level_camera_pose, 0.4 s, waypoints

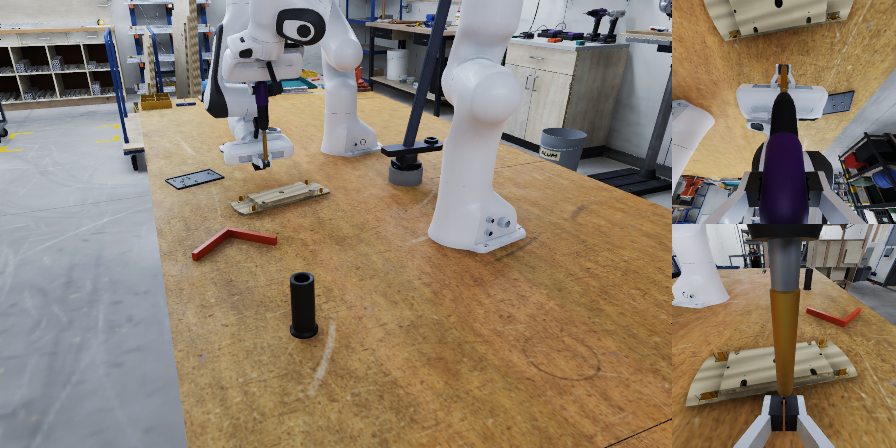R -200 432 1283, 40 27 -88, -91 0 -41, 2. L -194 226 1270, -20 90 39, -89 0 -45, 34. Camera 509, 0 44 90, 100 0 0
R450608571540527412409500459002 L451556568480590539411500455034

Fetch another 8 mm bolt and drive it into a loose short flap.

R450608571540526412409500459000 L451557568480590539411500455000
